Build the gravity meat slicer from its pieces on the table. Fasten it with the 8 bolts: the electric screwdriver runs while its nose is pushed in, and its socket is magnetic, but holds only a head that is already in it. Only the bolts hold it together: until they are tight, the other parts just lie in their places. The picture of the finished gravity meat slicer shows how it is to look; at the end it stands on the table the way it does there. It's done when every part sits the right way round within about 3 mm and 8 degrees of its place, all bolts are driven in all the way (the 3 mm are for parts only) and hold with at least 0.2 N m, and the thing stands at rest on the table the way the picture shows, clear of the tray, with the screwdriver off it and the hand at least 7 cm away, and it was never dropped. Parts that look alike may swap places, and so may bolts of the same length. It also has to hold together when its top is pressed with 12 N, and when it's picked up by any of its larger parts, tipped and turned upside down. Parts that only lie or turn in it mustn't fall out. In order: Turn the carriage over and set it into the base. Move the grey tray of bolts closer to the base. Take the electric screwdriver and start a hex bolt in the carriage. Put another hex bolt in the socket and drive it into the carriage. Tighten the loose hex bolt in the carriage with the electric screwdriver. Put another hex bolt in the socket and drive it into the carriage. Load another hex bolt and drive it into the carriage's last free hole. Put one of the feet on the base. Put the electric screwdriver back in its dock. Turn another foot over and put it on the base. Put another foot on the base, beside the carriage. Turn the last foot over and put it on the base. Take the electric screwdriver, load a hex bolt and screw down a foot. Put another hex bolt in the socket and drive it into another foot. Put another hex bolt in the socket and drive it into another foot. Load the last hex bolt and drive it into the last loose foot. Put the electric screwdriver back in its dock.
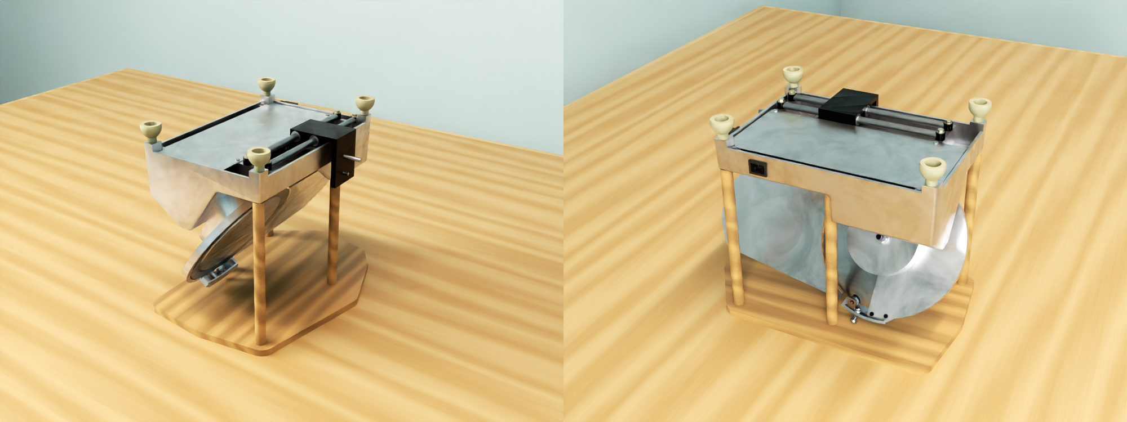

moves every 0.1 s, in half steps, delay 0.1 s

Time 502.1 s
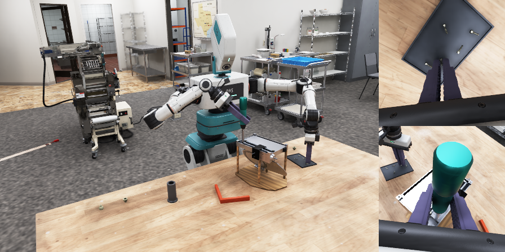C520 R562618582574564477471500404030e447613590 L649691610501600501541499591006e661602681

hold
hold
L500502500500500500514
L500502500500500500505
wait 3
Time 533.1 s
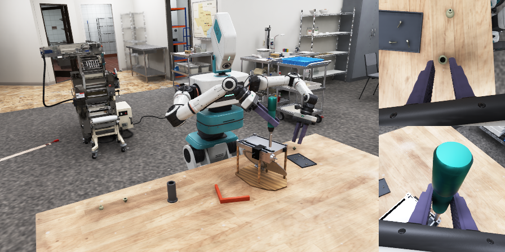C520 R587611550573564478471500404030e476608581 L647681654468593480446499584029e663604742

L499502498
L495508499
L489514497
L485520495
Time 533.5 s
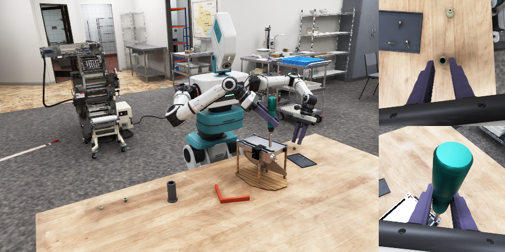C520 R587611550573564478471500404030e476608581 L646682654468593480446499584029e663604741

L484524493
L490522495
L493518497
L498512497
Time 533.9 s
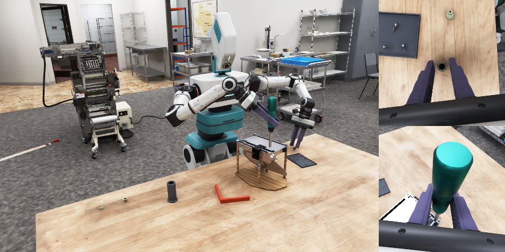C520 R587611550573564478471500404030e476608581 L643687653468593480446499584029e664605739

L500508500
hold
hold
L500500500500500500471
hold
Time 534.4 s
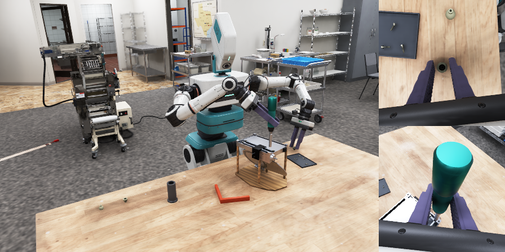C520 R587611550573564478471500404030e476608581 L643689652468593480446499584029e664606739

hold
hold
hold
hold
